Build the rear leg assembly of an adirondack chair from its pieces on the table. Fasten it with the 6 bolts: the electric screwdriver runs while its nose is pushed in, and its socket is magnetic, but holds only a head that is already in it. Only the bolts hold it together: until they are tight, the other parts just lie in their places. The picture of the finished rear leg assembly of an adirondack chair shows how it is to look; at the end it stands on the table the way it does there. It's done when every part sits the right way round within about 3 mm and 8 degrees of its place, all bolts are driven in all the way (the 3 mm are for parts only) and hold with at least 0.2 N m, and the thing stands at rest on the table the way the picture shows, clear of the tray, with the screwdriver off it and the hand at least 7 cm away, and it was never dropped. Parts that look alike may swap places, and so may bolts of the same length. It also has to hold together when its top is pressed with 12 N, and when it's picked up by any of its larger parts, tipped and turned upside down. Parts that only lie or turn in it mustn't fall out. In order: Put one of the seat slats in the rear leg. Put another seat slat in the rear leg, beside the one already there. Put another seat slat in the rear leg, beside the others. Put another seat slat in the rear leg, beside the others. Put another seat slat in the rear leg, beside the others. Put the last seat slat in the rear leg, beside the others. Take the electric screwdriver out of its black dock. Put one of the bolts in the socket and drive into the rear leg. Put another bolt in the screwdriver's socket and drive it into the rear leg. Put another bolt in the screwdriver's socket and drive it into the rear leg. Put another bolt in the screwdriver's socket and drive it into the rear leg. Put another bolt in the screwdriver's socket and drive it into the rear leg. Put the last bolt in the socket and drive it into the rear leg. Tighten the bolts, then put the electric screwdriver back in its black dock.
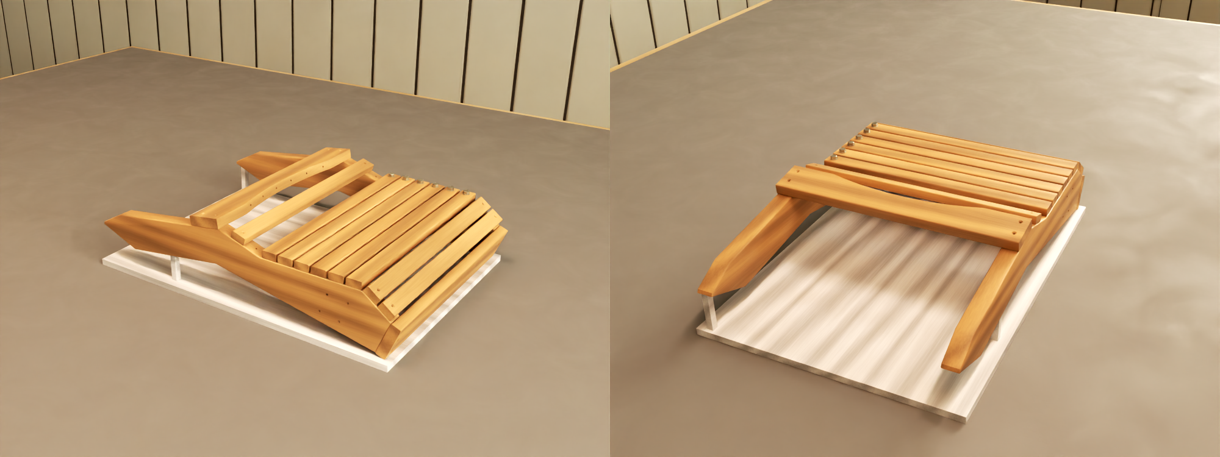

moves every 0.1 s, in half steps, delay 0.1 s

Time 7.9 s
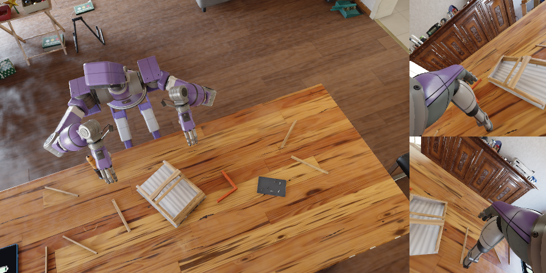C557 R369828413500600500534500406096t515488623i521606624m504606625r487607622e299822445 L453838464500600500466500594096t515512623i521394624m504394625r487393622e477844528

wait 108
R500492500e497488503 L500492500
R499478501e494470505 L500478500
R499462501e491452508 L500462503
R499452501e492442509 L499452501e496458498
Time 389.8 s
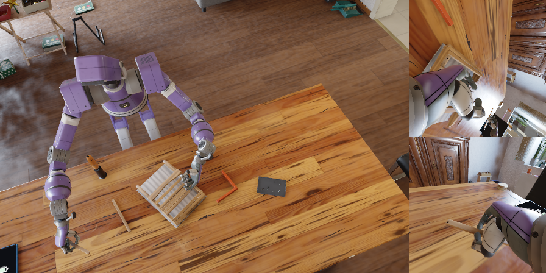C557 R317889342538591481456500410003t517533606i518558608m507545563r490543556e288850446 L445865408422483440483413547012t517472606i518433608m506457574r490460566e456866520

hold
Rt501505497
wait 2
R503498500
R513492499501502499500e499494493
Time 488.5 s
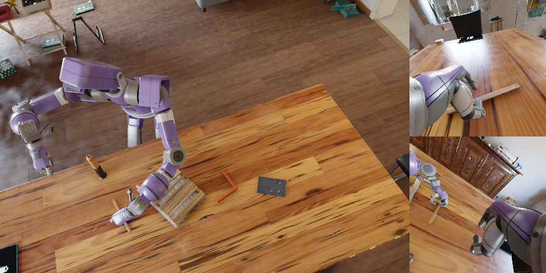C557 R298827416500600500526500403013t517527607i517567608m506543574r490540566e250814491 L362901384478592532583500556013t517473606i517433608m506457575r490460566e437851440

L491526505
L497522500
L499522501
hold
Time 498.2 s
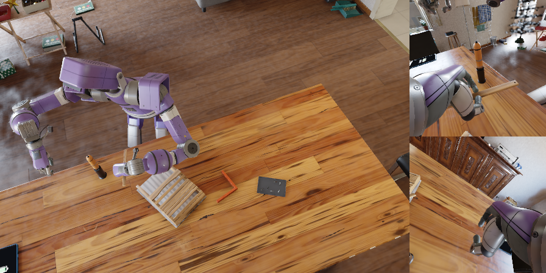C557 R298827416500600500526500403013t517527607i517567608m506543574r490540566e250813491 L369870438497591542600499509003t518467606i518442608m507455563r490457556e453856453

L499498501
hold
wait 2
B500501500
B499503501
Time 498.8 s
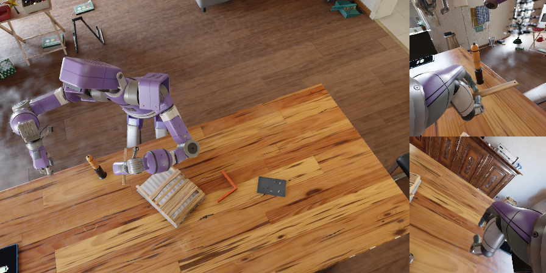C557 R298827416500600500526500403013t517527607i517567608m506543574r490540566e251813491 L369870438497590542600499509003t518467606i518442608m507455563r490457556e453856453

B497507503
B495510504
B494514505
B493517506
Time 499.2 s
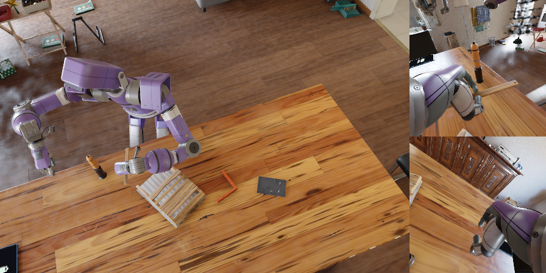C557 R301828416500600500527500404013t517527607i517567608m506543574r490540566e253813491 L372870439497590542600499510003t518467606i518442608m507455563r490457556e456856454

B492520507
Li502508496 B490523509
B489526510
B488529511
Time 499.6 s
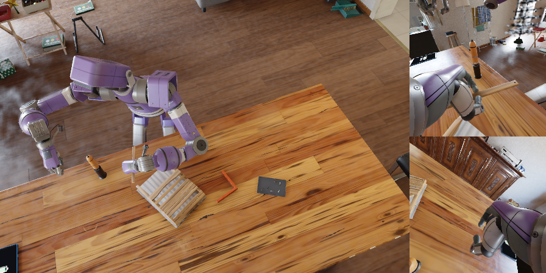C557 R312828416500600500528500404013t517527607i517567608m506543574r490540566e262813491 L382870441496590542599499511003t518467606i518442608m507455563r490457556e465856458

B487531511
Lt501494497 B486532512
Li500507496 B485534513
B484537514
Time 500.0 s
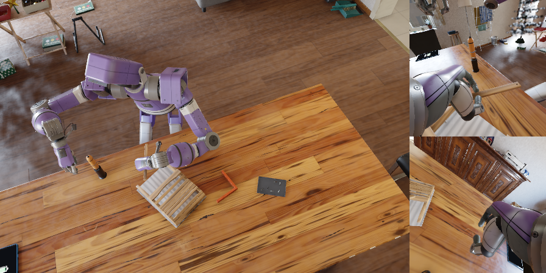C557 R331828418500600500532500405013t517527607i517567608m506543574r490540566e280813490 L400870445494590542599499515003t518467606i519442608m507455563r490457556e485856466

B483539514
Li501507497 B483540515
Lt500495497 B483540515
Li501506497 B483540515
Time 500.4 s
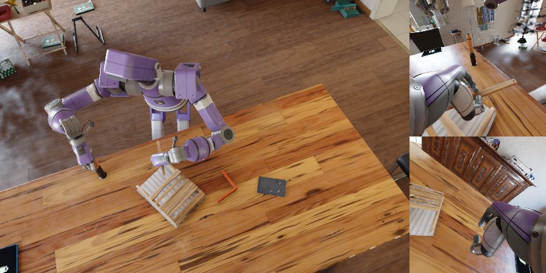C557 R350827420500600500535500406013t517527607i517567608m506543574r490540566e295813490 L418870449492590542598499519003t519467606i518442608m507455563r490457556e500856472

B482541515
B482542516
B482541516
Lt500496498 B483540515
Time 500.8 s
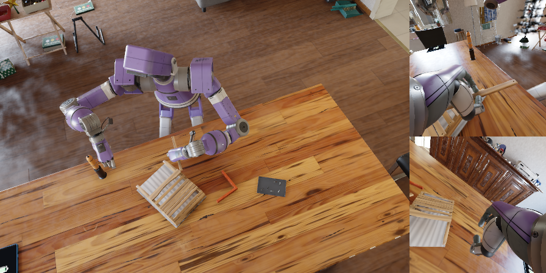C557 R375827424500600500540500408013t517527607i517567608m506543574r490540566e319813491 L442870457490590541597500524003t518467606i518442608m507455563r490457556e525856485

Li501505497 B483540514
B483539514
B484538514
B485536514
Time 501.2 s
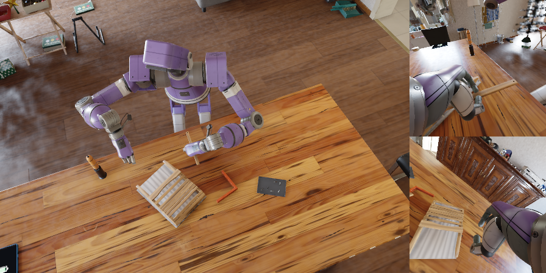C557 R396827428500600500544500410013t517527607i517567608m506543574r490540566e337813493 L462870463489590541596500528003t518467606i518442608m507455563r490457556e543856495

B486534513
B486531512
B487530511
B489526510
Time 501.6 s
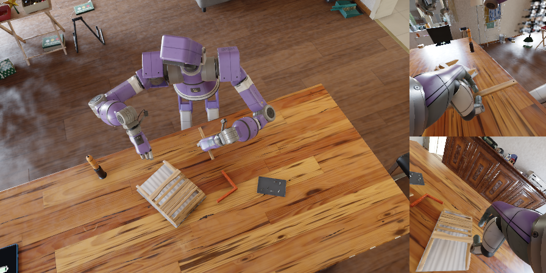C557 R412828432500600500547500412013t517527607i517567608m506543574r490540566e349813495 L476870469487590541595499531003t518467606i518442608m507455563r490457556e555856502

B490523509
B491521508
B492518506
B494515505
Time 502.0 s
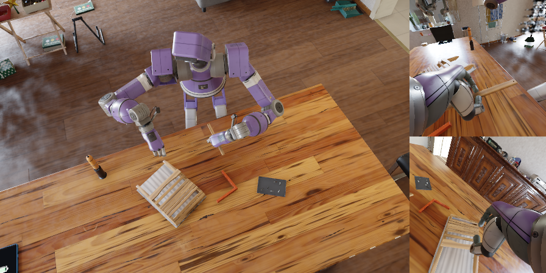C557 R425828435500600500549500413013t517527607i517567608m506543574r490540566e361813497 L488870475486590540594499533003t518467606i518442608m507455563r490457556e566856510

B496511504
B497508503
B498504502
hold
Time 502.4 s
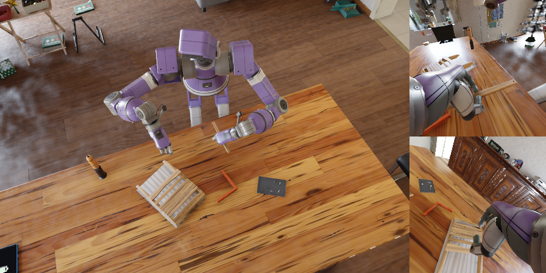C557 R432828437500600500550500413013t517527607i517567608m506543574r490540566e367813498 L495870477486590540594500535003t518467606i518442608m507455563r490457556e572856514

hold
Lt499496497
hold
hold
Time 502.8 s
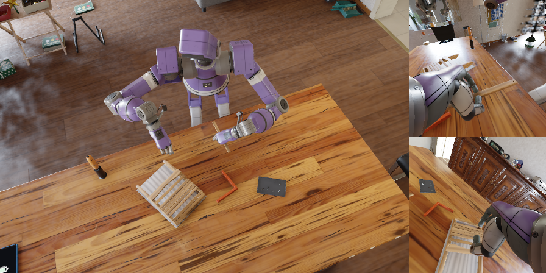C557 R432828437500600500550500414013t517527607i517567608m506543574r490540566e366813498 L495870477486590540594499535003t518467606i518442608m507455563r490457556e572856514

Li501506497
Lt500496498
hold
hold
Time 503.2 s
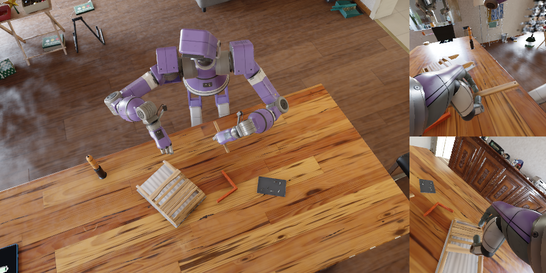C557 R432828437500600500550500414013t517527607i517567608m506543574r490540566e367813498 L495870477486590540594499535003t518466606i518442608m507455563r490457556e572856514

hold
hold
L500508500
L500524500
L500546500
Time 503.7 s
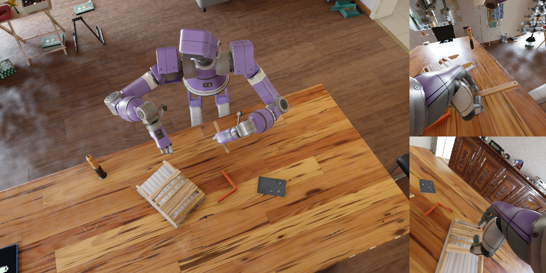C557 R432828437500600500550500414013t517527607i517567608m506543574r490540566e367813498 L495871477486590540594499535003t518466606i518442608m507455563r490457556e572856514

L500570500
L500584500
L499592499
L500590497497500500500
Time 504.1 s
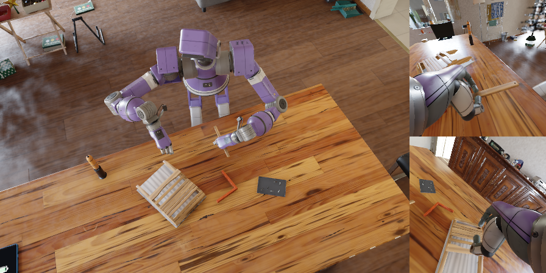C557 R432828437500600500550500414013t517527607i517567608m506543574r490540566e367813498 L495884477486590541594499534003t518466606i518442608m507455563r490457556e571859518

L499586499
L499570499
L500550500
L501534499
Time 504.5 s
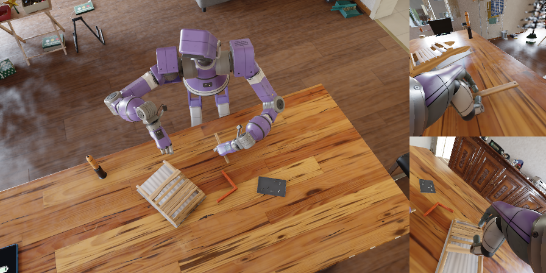C557 R432827437500600500550500414013t517527607i517567608m506543574r490540566e367813498 L495902477486591540594500534003t518466606i518442608m507455563r490457556e568864523

L501526499
L500520500
L500510500
hold
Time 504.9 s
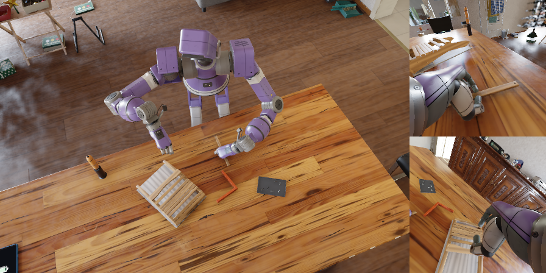C557 R432827437500600500550500414013t517527607i517567608m506543574r490540566e367813498 L495907477486591540594500534003t518466606i518442608m507455563r490457556e567865524

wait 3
L500502500
L500504500
L500506500
L500508500
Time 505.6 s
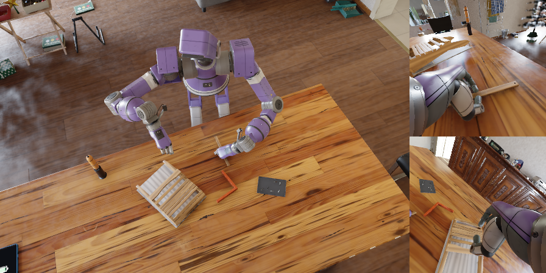C557 R432828437500600500550500414013t517527607i517567608m506543574r490540566e367813498 L495908477486591539594500534003t518466606i518442608m507455563r490457556e567865524

L500510500
L500512500
L500512500
L500500500i501507497
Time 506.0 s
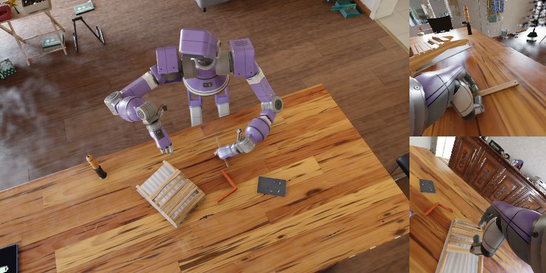C557 R432827438500600500550500414013t517527607i517567608m506543574r490540566e367813498 L495909477486591539594500534003t518467606i518442608m507455563r490457556e567865524

Lt500495498
L500500500
hold
Lt500495497
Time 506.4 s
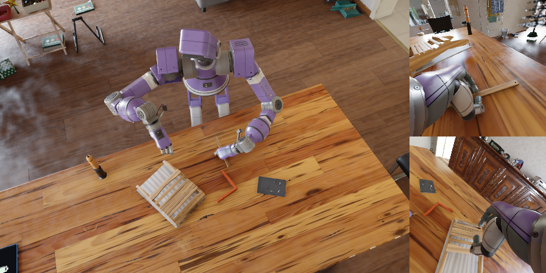C557 R432828437500600500550500414013t517527607i517567608m506543574r490540566e367813498 L495909477486591539594500534003t518467607i518442608m507455563r490457556e567865524

hold
Lt500497498i501504497
Lt500499499i500501499
Lt500501500i500499500
Lt500502500i500499500
Lt500503501i500498500
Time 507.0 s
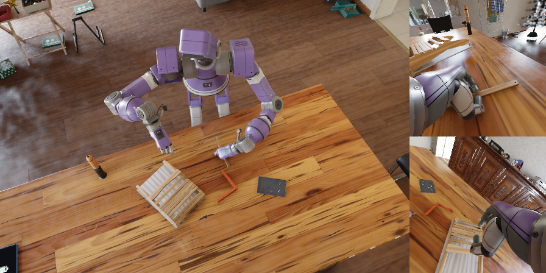C557 R432827437500600500550500414013t517527607i517567608m506543574r490540566e367813498 L495909477486591539594500534004t518467606i518442608m507455563r490457556e567865524

Lt500503500i500497500
Lt500504500i499494500m500501502r500501502
Lm500501506r500501505
Lt499501500r500502507
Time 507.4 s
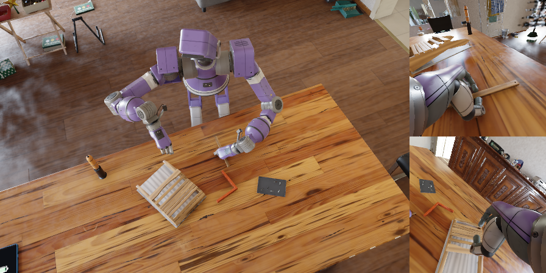C557 R432828437500600500550500414013t517527607i517567608m506543574r490540566e367813498 L495909477486591539594500534008t518470606i518439608m507455563r490457556e567865524

Lt500499500i500498500m500500506r500502506
Lm500500506r500501505
Lt500499500
L500502500i500501500r500500502
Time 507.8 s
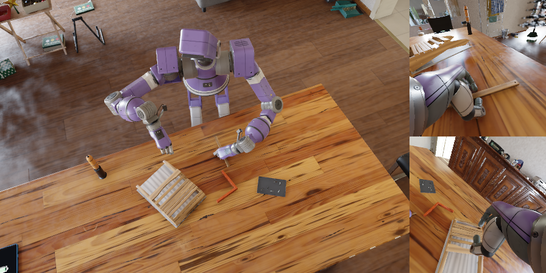C557 R432828437500600500550500414013t517527607i517567608m506543574r490540566e367813498 L495909477486591539594500534010t518471606i518435608m507456572r490460564e567865524

Li500501500m500500502
L500504500r500500501
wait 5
L500500500
L500492500
L497476500t499501500i499498500
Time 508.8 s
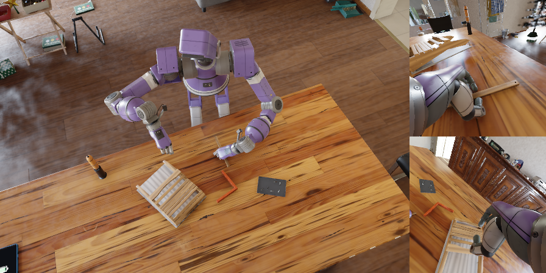C557 R432828437500600500550500414013t517527607i517567608m506543574r490540566e367813498 L495909477486591539594500534010t518471606i518435608m507456574r490460566e567865524

L488454495t500502500
L476438492501502501500i500498500
L464430487
L461436486
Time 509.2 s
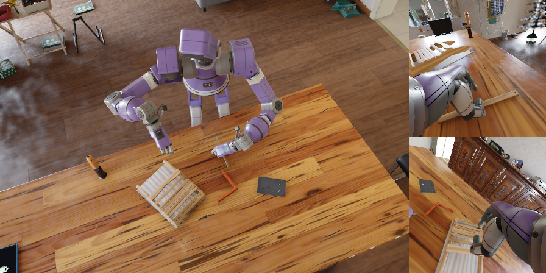C557 R432827437500600500550500414013t517527607i517567608m506543574r490540566e367813498 L491897475486591540594500534013t517473606i517433608m507456574r490460566e566864519

L474460491
L492486497
L500500500
hold
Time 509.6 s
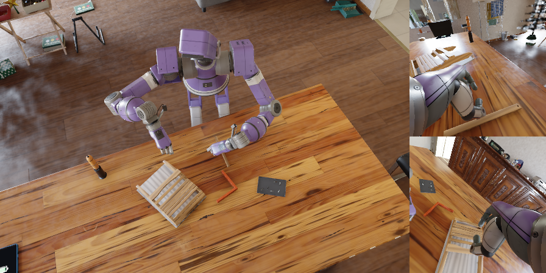C557 R432827437500600500550500414013t517527607i517567608m506543574r490540566e367813498 L487892474486590540594500534013t517473606i518433608m507456574r490460566e564863516

hold
hold
L500500500
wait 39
R501502501 L501498499
R514514506501494499500 L514490495497494497500
R532528515504488496500 L533478489496486496500
R555548523509482495500 L555464483493478493500
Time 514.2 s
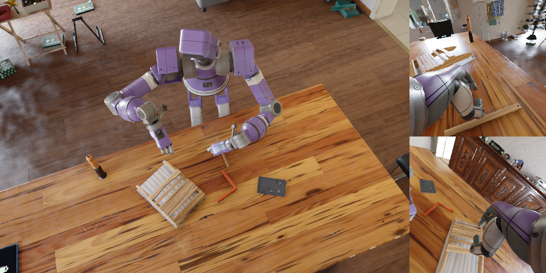C557 R433828438500600500551500414013t517527607i517567608m506543574r490540566e367814498 L488891474486591539594500535013t517473606i518433608m507456574r490460566e565863516

R569562530510478494500 L572454479492472491500
R576570534512474492500 L582448475491470490500
R574568535510474491500 L579448475491470490500
R574568535510474491500 L579448475491468490500
